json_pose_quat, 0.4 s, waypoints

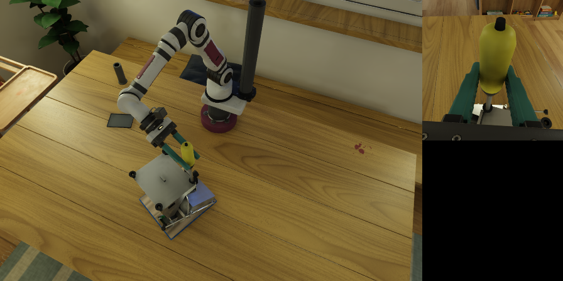R 423 90 342, 19 86 -47, 97 -22 -1, 33. Camera 768 315 1054, -51 -23 -83, -41 91 -1
{"arm": {"position": [0.423, 0.090, 0.342], "rotation": [0.324, -0.672, -0.533, -0.400], "gripper": 0.033}}

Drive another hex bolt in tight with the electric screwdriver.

{"arm": {"position": [0.423, 0.090, 0.343], "rotation": [0.326, -0.669, -0.536, -0.398], "gripper": 0.000}}
